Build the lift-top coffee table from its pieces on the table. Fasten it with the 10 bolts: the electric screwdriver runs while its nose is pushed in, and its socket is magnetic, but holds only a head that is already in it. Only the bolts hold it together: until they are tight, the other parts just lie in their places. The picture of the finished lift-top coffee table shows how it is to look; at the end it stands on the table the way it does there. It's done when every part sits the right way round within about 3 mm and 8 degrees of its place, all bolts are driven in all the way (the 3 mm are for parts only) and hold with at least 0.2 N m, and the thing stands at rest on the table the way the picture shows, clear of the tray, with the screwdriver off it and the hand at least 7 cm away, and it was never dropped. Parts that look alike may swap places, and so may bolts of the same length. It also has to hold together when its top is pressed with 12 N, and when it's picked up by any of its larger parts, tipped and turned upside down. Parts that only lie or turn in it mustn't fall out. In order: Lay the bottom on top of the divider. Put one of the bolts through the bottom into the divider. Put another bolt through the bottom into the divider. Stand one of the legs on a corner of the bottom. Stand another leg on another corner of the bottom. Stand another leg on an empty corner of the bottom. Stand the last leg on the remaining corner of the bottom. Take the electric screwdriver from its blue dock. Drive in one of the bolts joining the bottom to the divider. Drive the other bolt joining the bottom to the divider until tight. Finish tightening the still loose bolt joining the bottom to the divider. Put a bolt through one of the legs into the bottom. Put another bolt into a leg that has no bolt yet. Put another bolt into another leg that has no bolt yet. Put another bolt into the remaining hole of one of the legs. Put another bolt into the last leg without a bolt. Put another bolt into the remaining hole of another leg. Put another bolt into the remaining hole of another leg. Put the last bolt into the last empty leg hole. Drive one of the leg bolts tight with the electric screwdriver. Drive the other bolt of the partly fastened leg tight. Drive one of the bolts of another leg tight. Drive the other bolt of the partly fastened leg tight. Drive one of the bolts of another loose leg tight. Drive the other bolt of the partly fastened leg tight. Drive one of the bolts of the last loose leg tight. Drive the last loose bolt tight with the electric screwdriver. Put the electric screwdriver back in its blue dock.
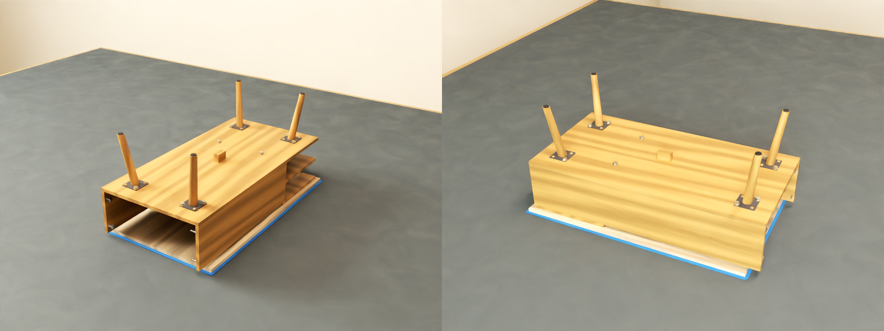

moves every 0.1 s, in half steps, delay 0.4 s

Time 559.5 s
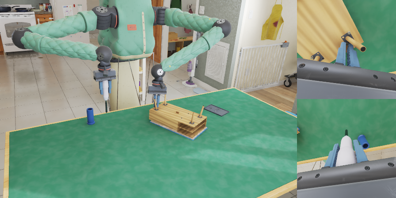C525 R443640562500600500411500455035e324573602 L515673591497597477401494488006e616561656

hold
hold
hold
hold
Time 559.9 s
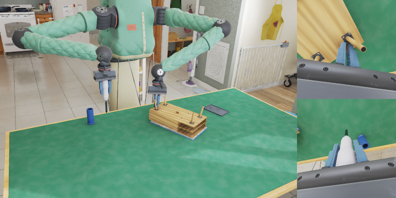C525 R443640562500600500411500455035e324573602 L515673591496597477401494488006e616561656

hold
hold
hold
hold
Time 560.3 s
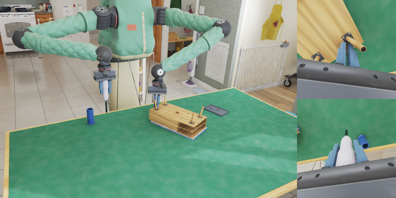C525 R443640562500600500411500455035e324573602 L515673591496597477401494488006e616561656

hold
hold
hold
hold
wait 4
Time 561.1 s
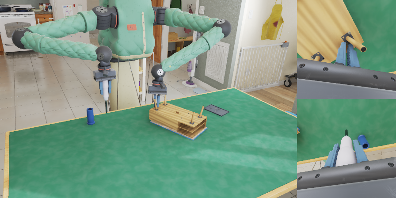C525 R443640562500600500411500455035e324573602 L515673591496597477401494488006e616561656

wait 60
L501500502
L501504502
L501506502
L501506502
hold
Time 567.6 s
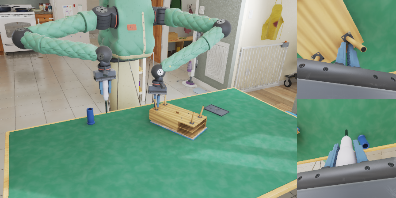C525 R443640562500600500411500455035e324573602 L515673591496597477401494488006e616561656

L501500502499500498514
L501500502499500498511
hold
hold
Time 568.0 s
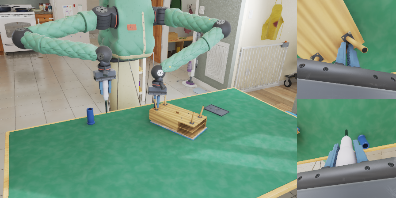C525 R443640562500600500411500455035e324573602 L515674591496597477401494489006e616562656

hold
L500498504
L502492508
L501482511
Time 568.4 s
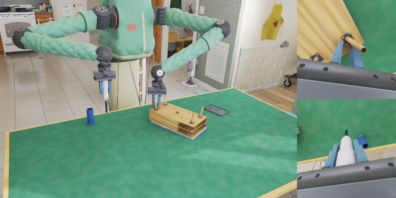C525 R443640562500600500411500455035e324573602 L515674591497597477401495488017e616562655

L500470513501500502500
L505456520502498504500
L514448524505496506500
L526446527510492511500e533476531
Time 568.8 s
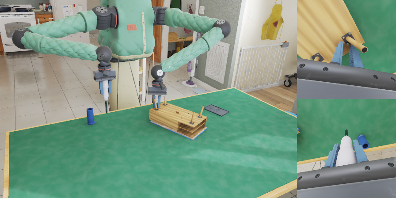C525 R443640562500600500411500455035e324573602 L515674592497597477401495489017e616561656

L536448529513490514500
L550454529518488518500
L560462533521486521503
L572472534524482522500e557506572
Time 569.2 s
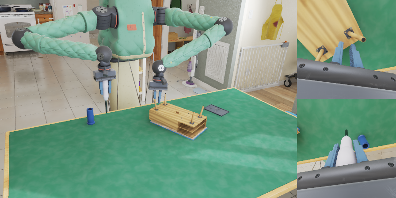C525 R443640562500600500411500455035e324573602 L516666595495598479401492487017e620557659

Re506502495 L580478537526482523500
L590486539529482524496e554520580
L596496543531482523494
L600494538531480523500
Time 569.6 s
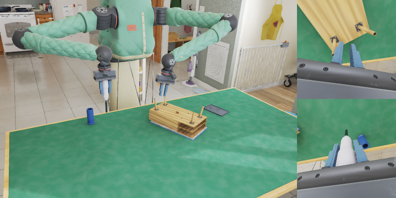C525 R443639562500600500411500455035e324573602 L526657601484598490404482477017e631554672

L600502541533482522500e535532572
L601510540532482520500
L596512534531484518500
L596520534532486516500e512534534
